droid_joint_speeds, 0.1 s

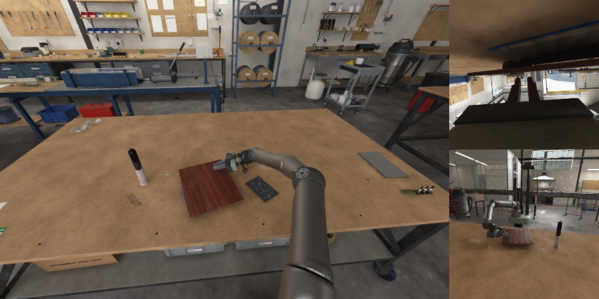R joints 31 78 54 63 18 60 73, 716 127 820, 7 93 -36, -100 7 0, 13. Torso joints 428. Base. Camera 20 142 1454, 80 -7 -60, -9 -100 0

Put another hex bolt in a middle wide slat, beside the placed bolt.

[-0.30, -0.34, -0.36, -0.55, -0.46, 0.94, 0.22, 0.88, 0.000, 0.000, 0.000, 0.00]
